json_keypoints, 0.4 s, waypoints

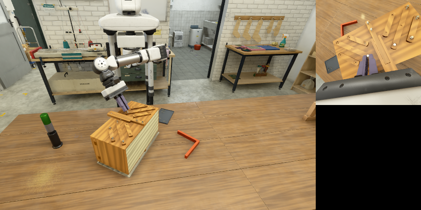R 824 -50 957, 37 44 -82, 70 -71 -6, 6. Base. Camera 1471 -6 1380, -83 14 -54, 16 99 2
{"arm": {"points": [779.3, -102.5, 1055.9, 814.5, -40.9, 958.3, 832.8, -59.3, 956.7]}, "base": [0.0, 0.0, 0.000]}

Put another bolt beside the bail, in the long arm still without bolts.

{"arm": {"points": [780.0, -103.2, 1050.9, 816.7, -43.2, 953.1, 830.8, -57.5, 951.8]}, "base": [0.0, 0.3, 0.000]}
